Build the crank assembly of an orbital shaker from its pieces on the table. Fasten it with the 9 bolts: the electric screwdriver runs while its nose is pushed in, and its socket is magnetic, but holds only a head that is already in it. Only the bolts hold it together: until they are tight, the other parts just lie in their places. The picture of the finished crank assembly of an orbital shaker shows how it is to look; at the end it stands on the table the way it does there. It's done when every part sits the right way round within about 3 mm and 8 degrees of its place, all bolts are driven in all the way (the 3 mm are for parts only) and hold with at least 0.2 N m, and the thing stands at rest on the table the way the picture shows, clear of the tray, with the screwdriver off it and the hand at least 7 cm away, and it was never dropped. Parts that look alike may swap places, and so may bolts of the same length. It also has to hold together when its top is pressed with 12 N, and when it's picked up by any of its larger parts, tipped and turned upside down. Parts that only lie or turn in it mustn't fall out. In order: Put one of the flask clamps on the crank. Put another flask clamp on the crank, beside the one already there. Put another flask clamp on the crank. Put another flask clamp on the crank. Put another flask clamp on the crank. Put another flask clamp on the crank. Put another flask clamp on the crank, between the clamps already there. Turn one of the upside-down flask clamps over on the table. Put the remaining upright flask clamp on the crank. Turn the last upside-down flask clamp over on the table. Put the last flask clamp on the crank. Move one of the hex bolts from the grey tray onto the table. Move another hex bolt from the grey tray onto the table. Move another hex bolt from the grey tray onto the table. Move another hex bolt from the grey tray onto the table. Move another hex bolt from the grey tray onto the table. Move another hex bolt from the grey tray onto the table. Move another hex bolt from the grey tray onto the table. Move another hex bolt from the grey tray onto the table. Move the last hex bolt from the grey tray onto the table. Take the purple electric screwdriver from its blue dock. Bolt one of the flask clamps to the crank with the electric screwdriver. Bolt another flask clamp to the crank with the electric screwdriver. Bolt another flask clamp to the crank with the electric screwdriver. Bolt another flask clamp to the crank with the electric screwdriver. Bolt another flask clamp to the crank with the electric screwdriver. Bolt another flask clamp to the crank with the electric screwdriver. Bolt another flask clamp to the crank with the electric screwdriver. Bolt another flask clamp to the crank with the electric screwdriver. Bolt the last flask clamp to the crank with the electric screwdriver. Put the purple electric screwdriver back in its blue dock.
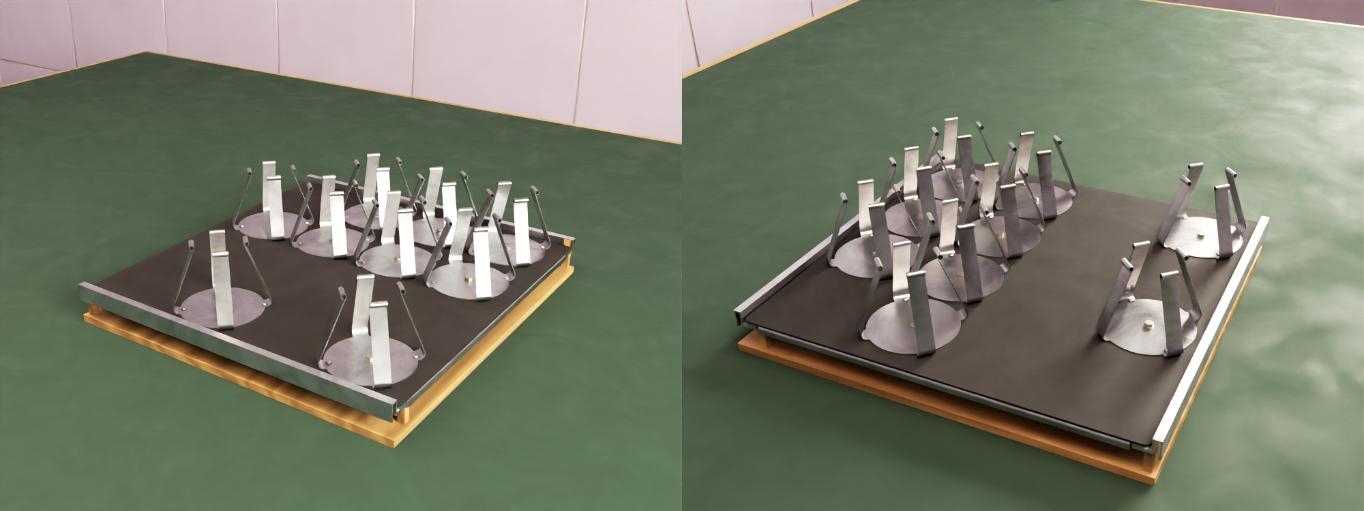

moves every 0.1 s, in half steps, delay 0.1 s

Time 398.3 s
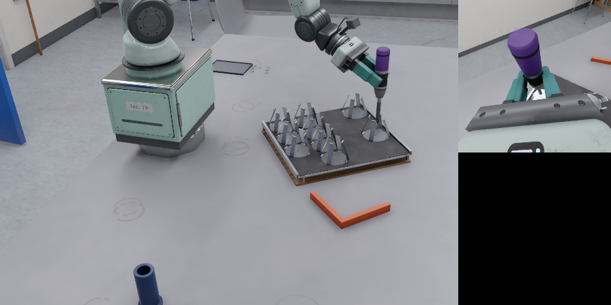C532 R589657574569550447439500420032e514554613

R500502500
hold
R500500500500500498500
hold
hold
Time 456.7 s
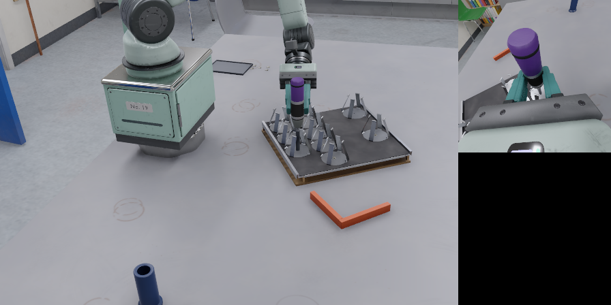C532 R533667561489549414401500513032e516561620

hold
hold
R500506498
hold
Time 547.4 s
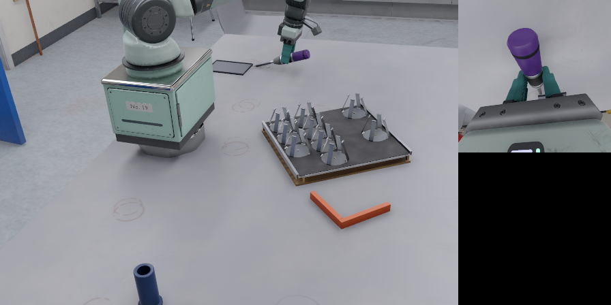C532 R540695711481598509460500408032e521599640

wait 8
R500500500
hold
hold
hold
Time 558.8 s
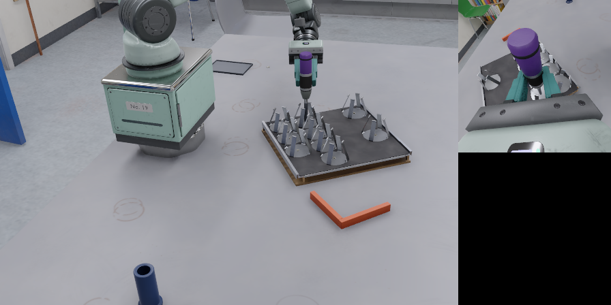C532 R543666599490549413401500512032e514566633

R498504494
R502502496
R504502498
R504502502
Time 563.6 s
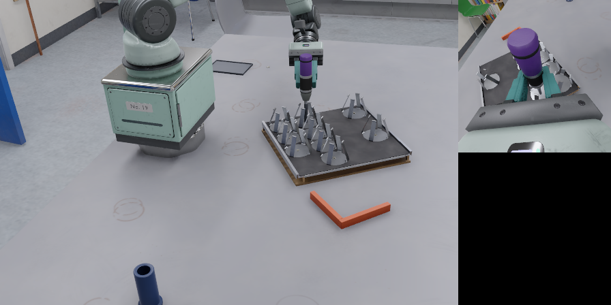C532 R543668598490549413401500512032e514567633

hold
hold
hold
hold
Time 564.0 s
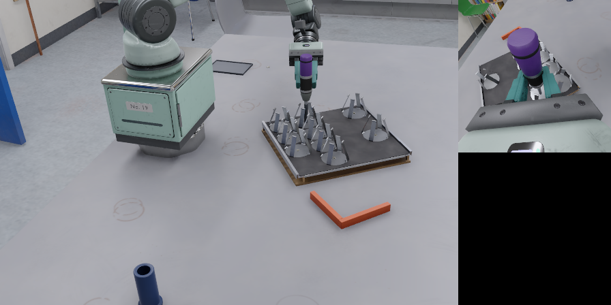C532 R543668598490549414401500511032e514567632

R498506500
hold
hold
hold
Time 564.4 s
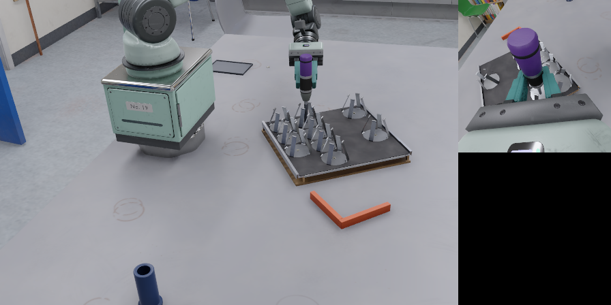C532 R543668598490549413401500512032e514567633

hold
hold
R500500500
R500490500
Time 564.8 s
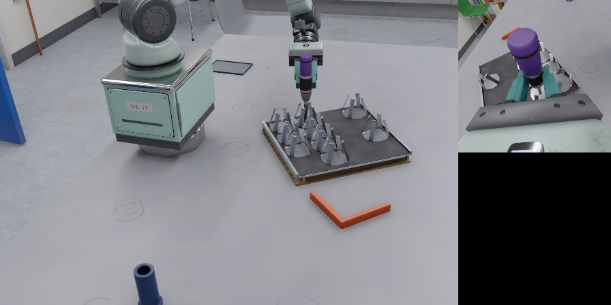C532 R543668598490549413401500512032e514567633

R500478498
R498466498
R498458496
R498462496
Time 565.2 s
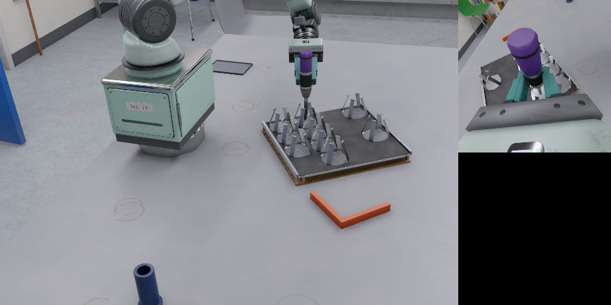C532 R543664598490550414401500512032e513564631

R500470496
R500484498
hold
hold
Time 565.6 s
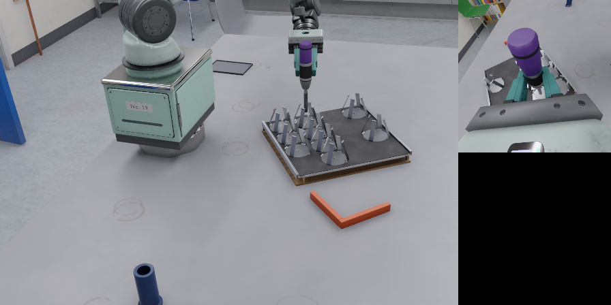C532 R543658597490550414401500512032e511559630

hold
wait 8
R500488500
R500470500
R502452504
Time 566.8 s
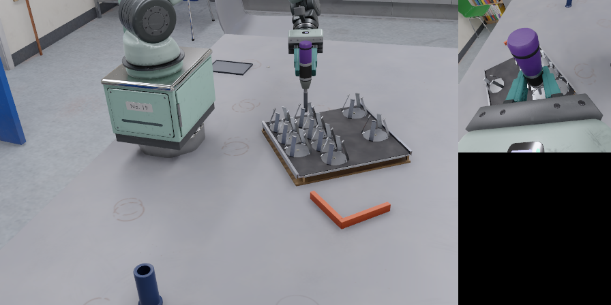C532 R543658597490550414401500512032e510559630

R507444510502498500500
R510458527508490499500
R514484549514482499500
R516514573522474500500
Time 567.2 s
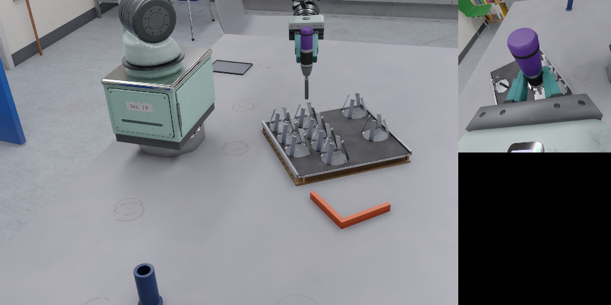C532 R544648600492552415400500509032e506552627

R519532595528468500500
R518540605530464502500
R518544609532460504500
R518542605533462508500
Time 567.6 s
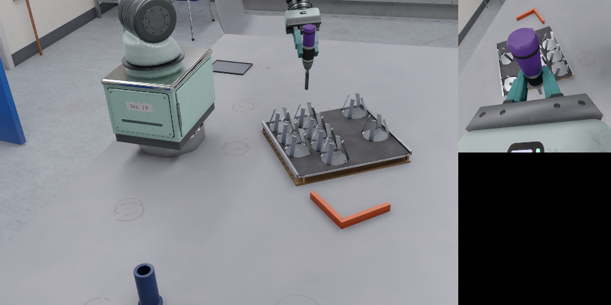C532 R547653618509567426401500488032e503550630

R516540607533462509500
R515540611531462510500
R513538611531462512500
R511536614529462516500
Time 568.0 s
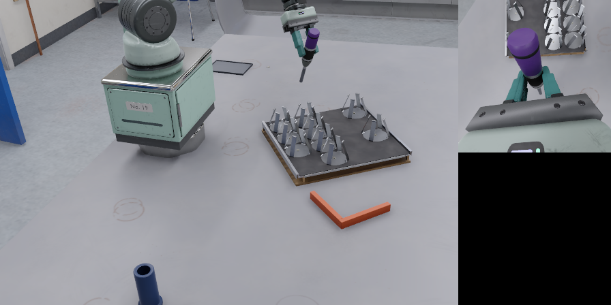C532 R551663642523583450409500458032e504552632

R511536614529462518500
R511536614527462518500
R509540618528462520500
R507538612526462522500
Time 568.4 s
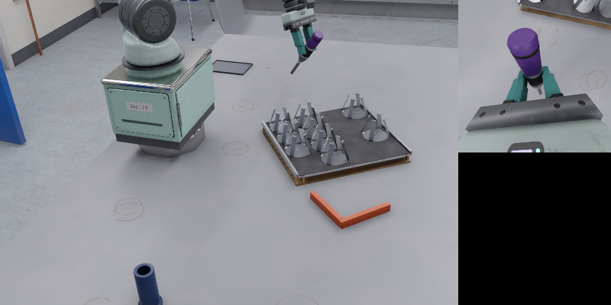C532 R552670663522593471422499438032e508557632

R505536612524462524500
R507538612522462524500
R504540606520464525500
R503542596516468525500
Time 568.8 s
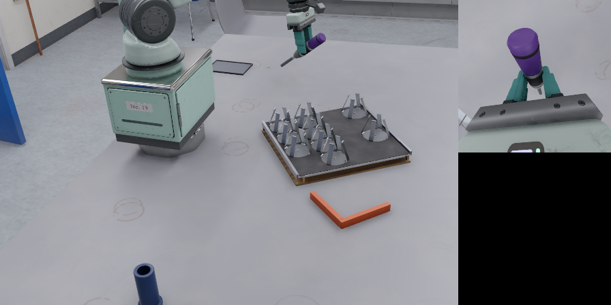C532 R553679689509599493444499417032e518576634

R504540578514472521500
R502536554509482513500
R502534530505490508500
R499524514
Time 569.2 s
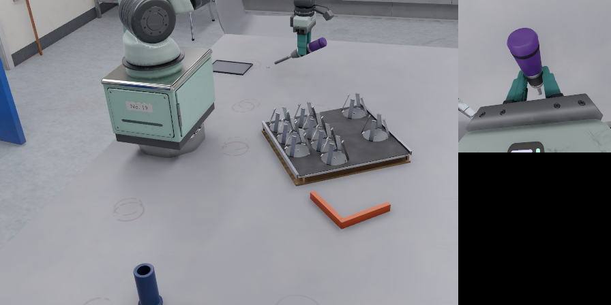C532 R554686702497600501458500409032e521590638

R500512504
hold
hold
hold
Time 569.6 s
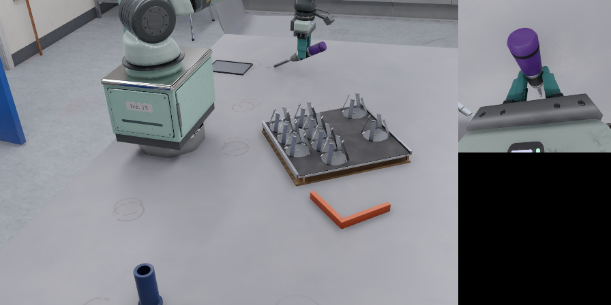C532 R554689704496600502459500409032e520594640

hold
R500498500500498500500
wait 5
R500500500502500502500
R500508500505500508500
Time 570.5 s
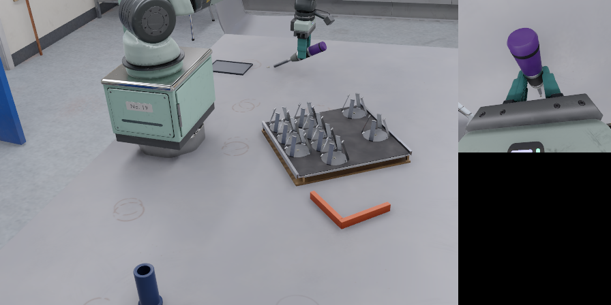C532 R554690704496600502460500408032e520594640

R498518500507500513500
R496526502507500517500
R494522504507500515500
R494516504505500512500
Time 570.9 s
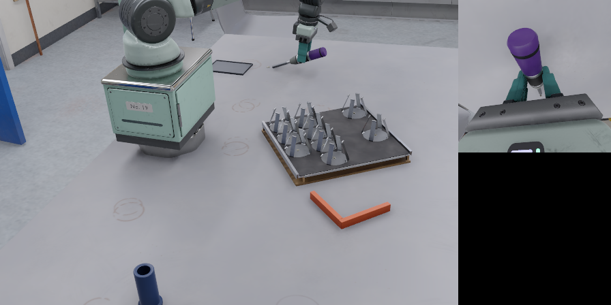C532 R553694704486599506460500408032e522600638

R494508502503500508500
R492504505
R492500503
R494500502500500498500
